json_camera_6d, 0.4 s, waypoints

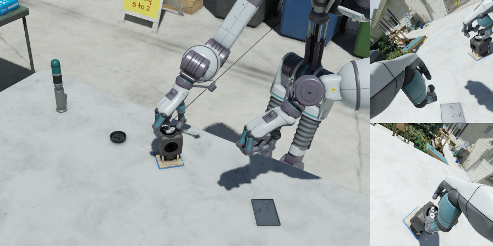R -55 28 1575, -5 80 60, -79 33 -51, 40, tips 22 17 145, 22 100 146, 8 54 92. L 217 93 1347, -5 80 59, 94 -16 31, 8, tips 24 -38 133, 26 -78 135, 9 -55 93. Base. Camera 1112, 5 -80 -60
{"right": {"position": [-0.055, 0.028, 1.575], "rotation": [0.605, 0.502, -0.618, -0.795, 0.332, -0.508], "gripper": 0.040, "thumb": [0.022, 0.017, 0.145], "index": [0.022, 0.100, 0.146], "middle": [0.008, 0.054, 0.092]}, "left": {"position": [0.217, 0.093, 1.347], "rotation": [-0.343, -0.574, 0.743, 0.938, -0.164, 0.306], "gripper": 0.008, "thumb": [0.024, -0.038, 0.133], "index": [0.026, -0.078, 0.135], "middle": [0.009, -0.055, 0.093]}, "base": [0.000, 0.000, 0.000]}

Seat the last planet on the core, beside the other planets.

{"right": {"position": [-0.060, 0.030, 1.576], "rotation": [0.607, 0.501, -0.617, -0.794, 0.333, -0.509], "gripper": 0.040, "thumb": [0.022, 0.017, 0.145], "index": [0.022, 0.100, 0.146], "middle": [0.008, 0.054, 0.092]}, "left": {"position": [0.217, 0.093, 1.347], "rotation": [-0.343, -0.574, 0.743, 0.938, -0.165, 0.306], "gripper": 0.008, "thumb": [0.024, -0.038, 0.133], "index": [0.026, -0.079, 0.135], "middle": [0.009, -0.054, 0.093]}, "base": [0.000, 0.000, 0.000]}
